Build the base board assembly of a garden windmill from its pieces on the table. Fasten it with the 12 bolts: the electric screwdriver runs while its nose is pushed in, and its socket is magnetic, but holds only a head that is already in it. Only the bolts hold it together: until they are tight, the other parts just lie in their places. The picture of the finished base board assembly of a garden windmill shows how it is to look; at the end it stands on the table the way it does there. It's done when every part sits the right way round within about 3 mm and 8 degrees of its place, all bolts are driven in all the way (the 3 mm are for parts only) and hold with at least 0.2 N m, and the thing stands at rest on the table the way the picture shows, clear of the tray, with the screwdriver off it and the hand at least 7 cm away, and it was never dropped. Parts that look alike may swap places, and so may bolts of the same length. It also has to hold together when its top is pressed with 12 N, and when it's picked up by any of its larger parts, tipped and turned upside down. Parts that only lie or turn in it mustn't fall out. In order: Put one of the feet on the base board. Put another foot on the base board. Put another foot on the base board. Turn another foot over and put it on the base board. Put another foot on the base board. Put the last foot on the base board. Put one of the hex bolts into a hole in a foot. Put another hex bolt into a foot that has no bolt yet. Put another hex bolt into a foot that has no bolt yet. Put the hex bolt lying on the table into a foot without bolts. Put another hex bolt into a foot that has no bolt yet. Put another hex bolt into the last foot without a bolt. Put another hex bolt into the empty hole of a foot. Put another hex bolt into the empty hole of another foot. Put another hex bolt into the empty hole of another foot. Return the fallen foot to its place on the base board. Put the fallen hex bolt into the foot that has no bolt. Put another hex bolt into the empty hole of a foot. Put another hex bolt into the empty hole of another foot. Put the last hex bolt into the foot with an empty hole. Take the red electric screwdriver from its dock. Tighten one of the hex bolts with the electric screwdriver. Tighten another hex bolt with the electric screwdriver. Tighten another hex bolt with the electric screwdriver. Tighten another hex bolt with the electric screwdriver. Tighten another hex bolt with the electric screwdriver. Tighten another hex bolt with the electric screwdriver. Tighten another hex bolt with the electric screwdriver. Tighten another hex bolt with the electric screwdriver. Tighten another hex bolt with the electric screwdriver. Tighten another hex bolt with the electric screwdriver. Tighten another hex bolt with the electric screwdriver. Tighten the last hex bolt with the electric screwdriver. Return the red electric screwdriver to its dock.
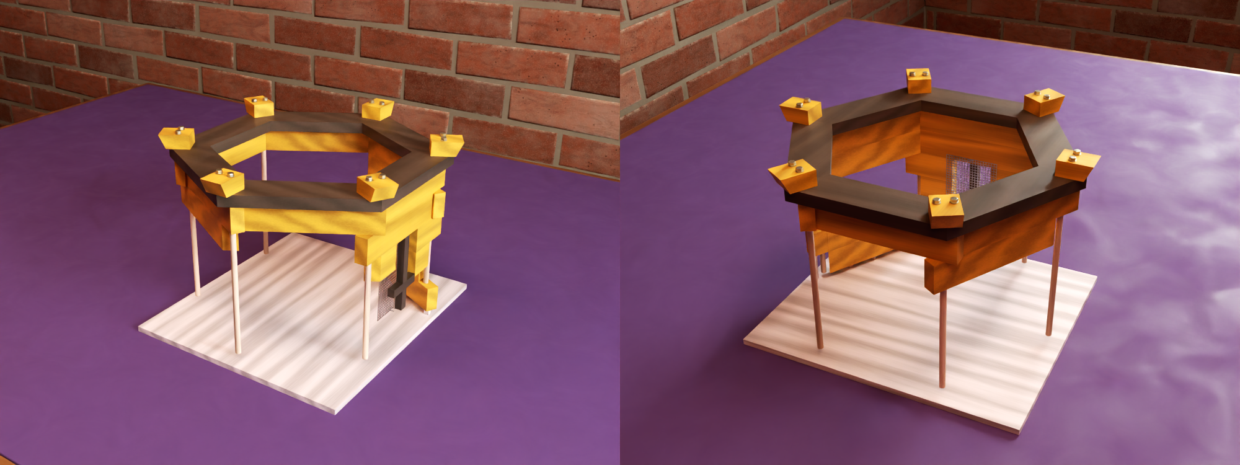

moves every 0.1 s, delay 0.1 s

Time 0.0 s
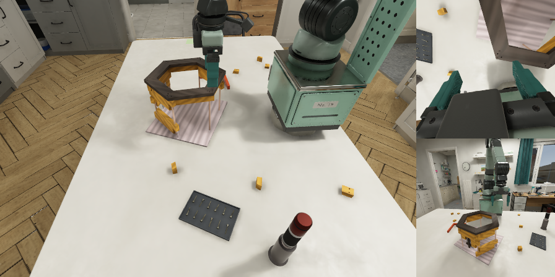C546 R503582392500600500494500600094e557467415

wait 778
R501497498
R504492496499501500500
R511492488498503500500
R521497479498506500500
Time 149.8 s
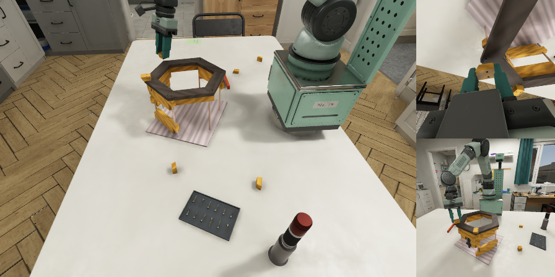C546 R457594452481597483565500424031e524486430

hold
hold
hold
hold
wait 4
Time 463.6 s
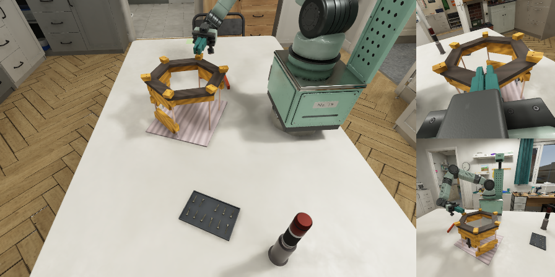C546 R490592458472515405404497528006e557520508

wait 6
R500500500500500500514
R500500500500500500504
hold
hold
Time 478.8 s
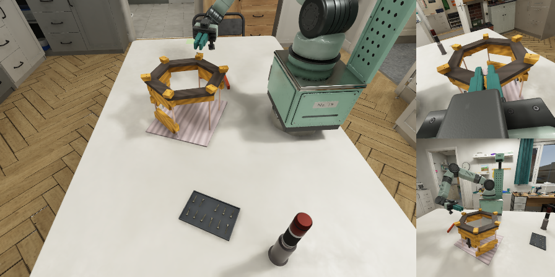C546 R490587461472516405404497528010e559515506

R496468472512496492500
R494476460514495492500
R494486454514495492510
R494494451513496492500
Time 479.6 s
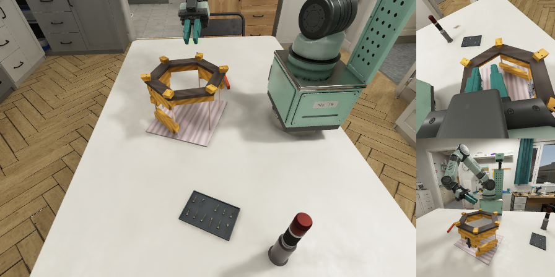C546 R486572428490553416402510518020e550484477

R498510450512498495500
R499511452511499495500
R499513451511499495500
R499515450512499496500
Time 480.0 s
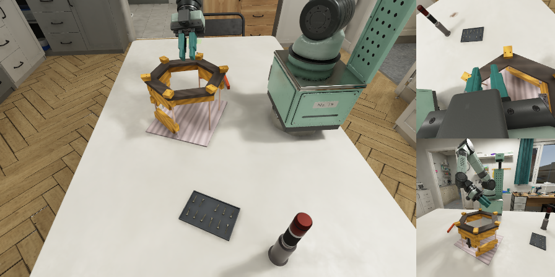C546 R485577406498567426403516517020e543480462

R499515452512500496500
R500516452511500496500
R500517452511500497500
R500520452512500497500
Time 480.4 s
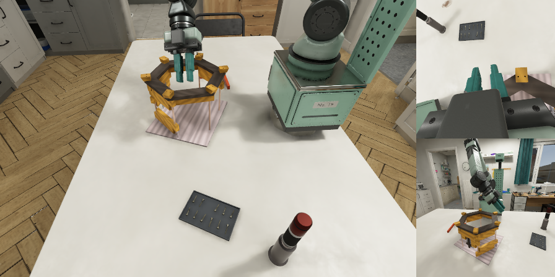C546 R484583384504579438404520520020e534480446

R501522453512500498500
R502522453512501498500
R503521456512501498500
R504521456511501499500
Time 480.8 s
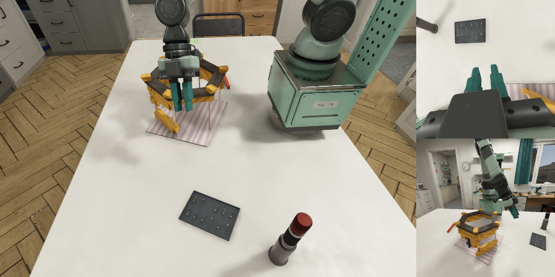C546 R484593363507588454405520523020e527484424

R504523455512502500500
R505526456512502500500
R506528458512502500500
R506530460512502501500
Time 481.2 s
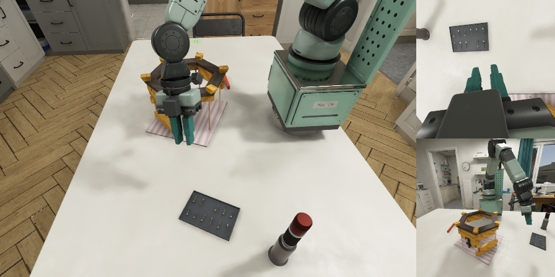C546 R486603344508595470406517529020e526491400

R506532461512502501500e511531443
R506536464513502502500
R505538469512502503500
R506541473511502503500
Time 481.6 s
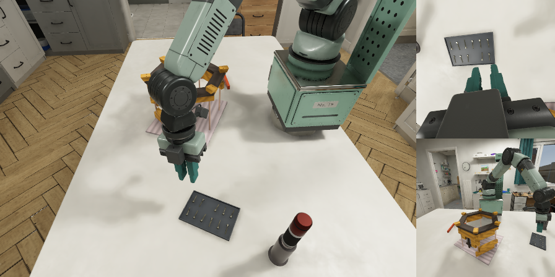C546 R488617327507599488407510534020e529505375

R505541479510503503500
R503535486507502503500
R502529491504501502500
R501521496
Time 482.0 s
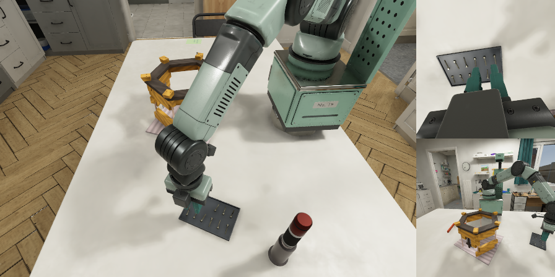C546 R490635317503600503407501538020e533524360

R501516500
R500508500
hold
hold
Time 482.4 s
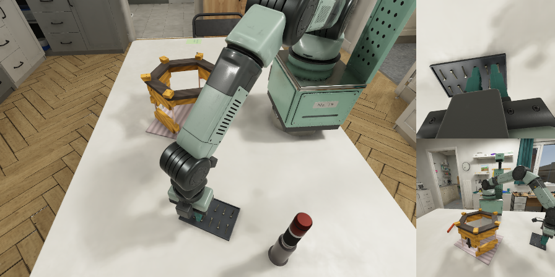C546 R491642316502600504408500538020e533530358

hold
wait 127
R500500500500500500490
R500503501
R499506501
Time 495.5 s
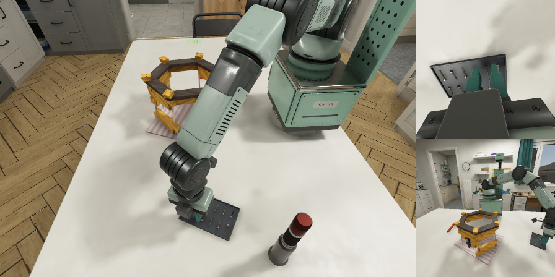C546 R491642316502600504408500538014e533530358

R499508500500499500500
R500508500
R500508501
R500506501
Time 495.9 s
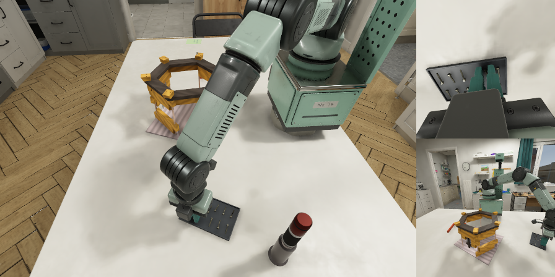C546 R490645316502600504407500537010e532532358

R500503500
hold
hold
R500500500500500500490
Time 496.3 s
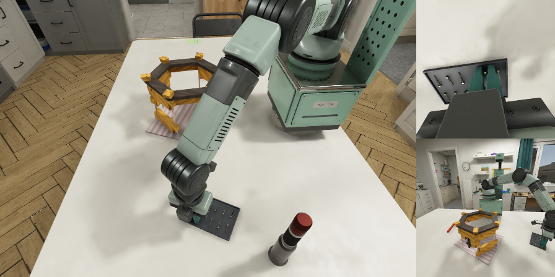C546 R490646317502600504407500537010e532533357

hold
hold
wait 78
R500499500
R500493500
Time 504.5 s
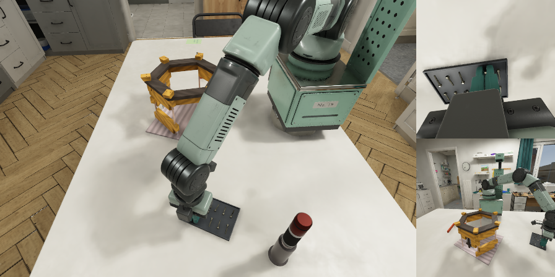C546 R490646317502600504407500537006e532533357

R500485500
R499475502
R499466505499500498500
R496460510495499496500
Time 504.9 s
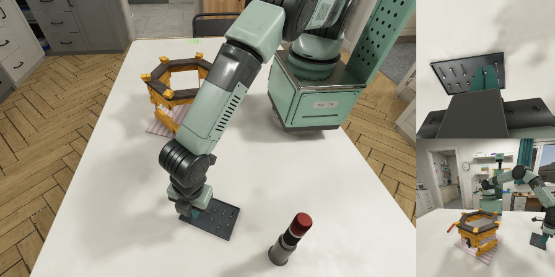C546 R490638317502600504407501537006e532528358

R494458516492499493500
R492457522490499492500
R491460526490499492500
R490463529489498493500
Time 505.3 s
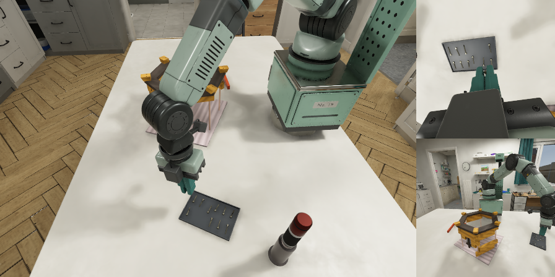C546 R487619325511599491407514535006e528512371

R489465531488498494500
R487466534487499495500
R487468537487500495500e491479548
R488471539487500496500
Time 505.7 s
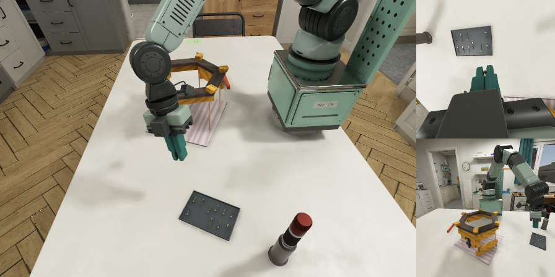C546 R482604339519594473408527529006e522500392

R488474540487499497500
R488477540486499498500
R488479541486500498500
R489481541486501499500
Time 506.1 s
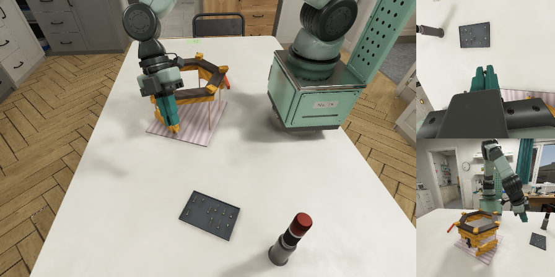C546 R477593357522586455409535522006e520493413

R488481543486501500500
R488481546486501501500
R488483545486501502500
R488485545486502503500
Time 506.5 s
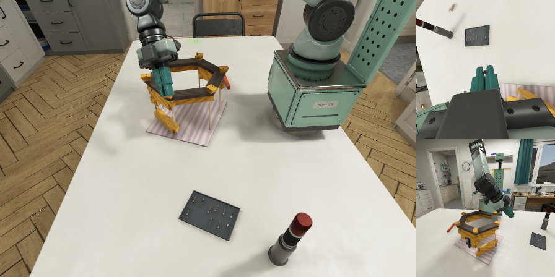C546 R472585377520575437409538516006e520491434

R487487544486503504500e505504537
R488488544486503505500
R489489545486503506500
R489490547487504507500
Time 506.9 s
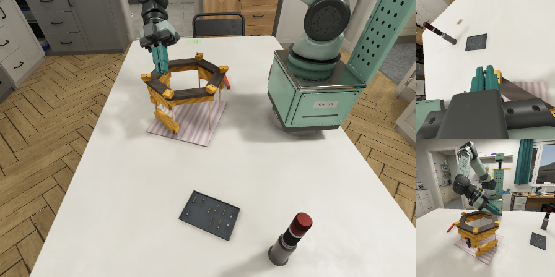C546 R467579397513561422407534512006e523492451

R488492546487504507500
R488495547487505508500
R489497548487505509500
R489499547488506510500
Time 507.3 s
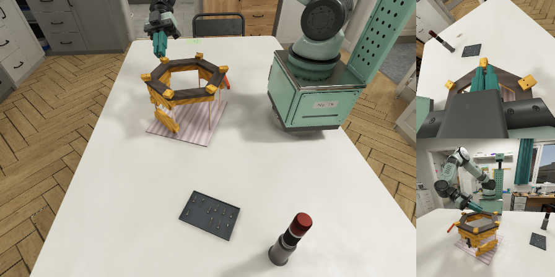C546 R462576418500546411404525513006e526498469

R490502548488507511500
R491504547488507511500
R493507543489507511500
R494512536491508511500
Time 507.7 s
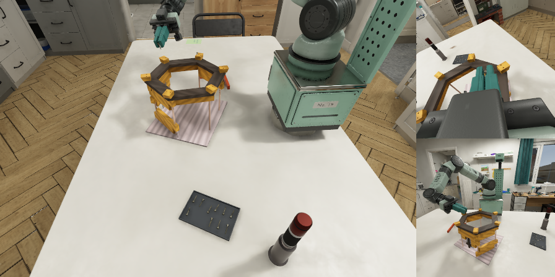C546 R458577439485528405402511519006e531509484

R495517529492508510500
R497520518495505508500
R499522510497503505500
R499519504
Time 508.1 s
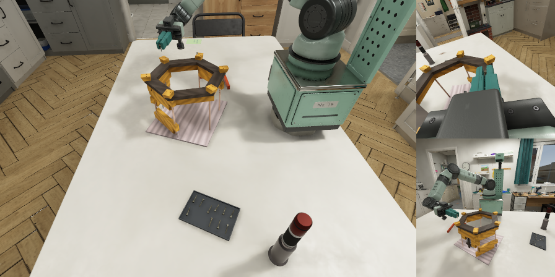C546 R457584450473516405404500527006e534521495

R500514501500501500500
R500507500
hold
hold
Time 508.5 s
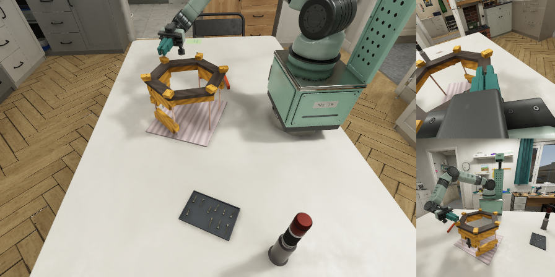C546 R457589450472515405404499529006e534526497

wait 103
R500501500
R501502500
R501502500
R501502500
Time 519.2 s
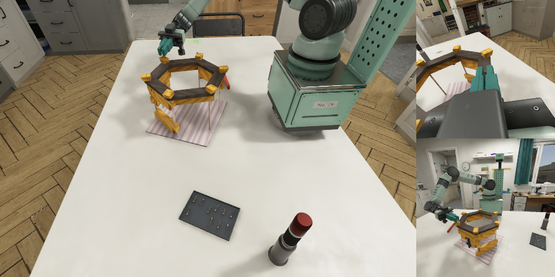C546 R457589450472515405404499529006e534526497

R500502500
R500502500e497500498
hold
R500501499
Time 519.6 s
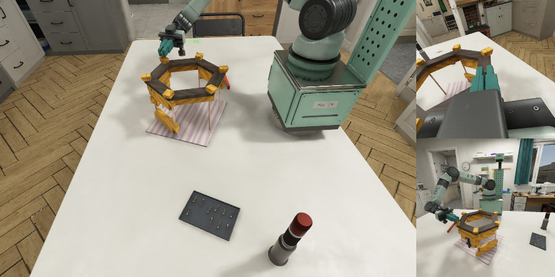C546 R457590450472515405404500529006e533527496

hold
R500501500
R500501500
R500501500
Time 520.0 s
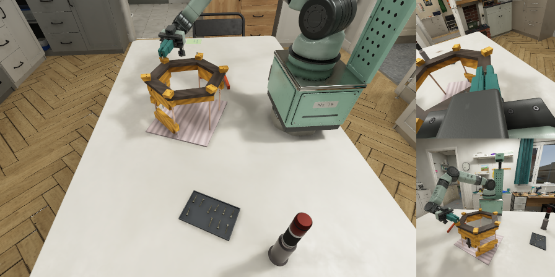C546 R457591450472515405404499529006e533527496

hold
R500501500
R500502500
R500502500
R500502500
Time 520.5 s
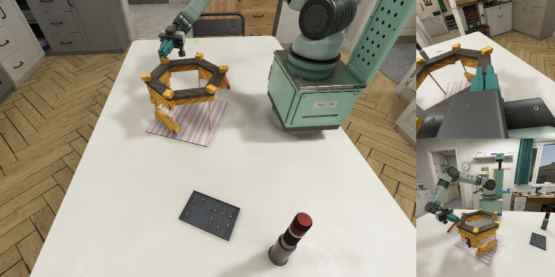C546 R457591450472515405404499529006e533527496

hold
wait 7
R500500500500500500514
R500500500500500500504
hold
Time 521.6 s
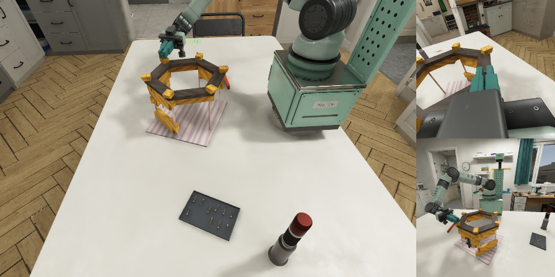C546 R457592450472515405404499529006e533528496

hold
hold
hold
hold
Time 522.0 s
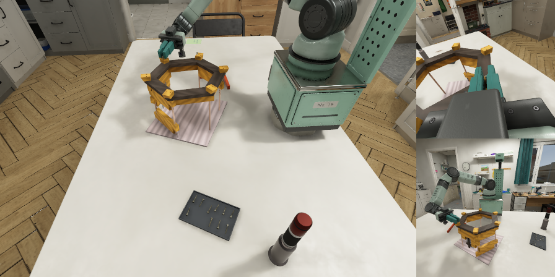C546 R457592450472515405404499529010e533528496

hold
hold
hold
hold
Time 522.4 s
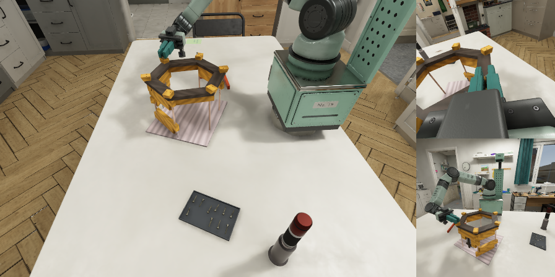C546 R457592450472515405404499529010e533528496

hold
hold
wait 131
R500499501
R501495506
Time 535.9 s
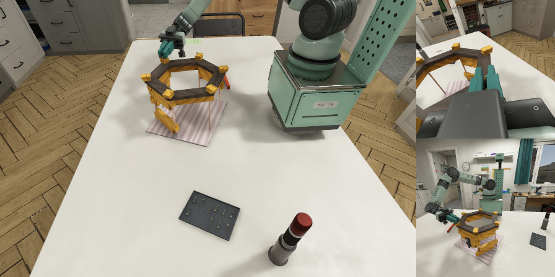C546 R457592450472515405404499529010e533528496

R503488509
R504479507501499499500
R504472500504497496500
R504473486508494493500
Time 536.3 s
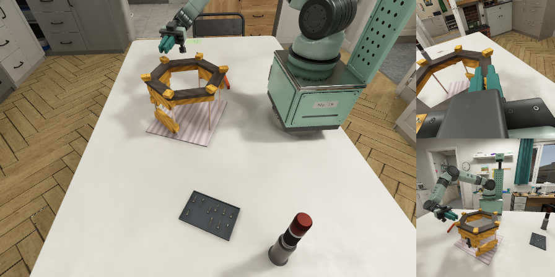C546 R458585453473517405404501528010e535520495

R504476473510492491500
R503484463512492490500
R502491456513492491510
R502497453513492492500
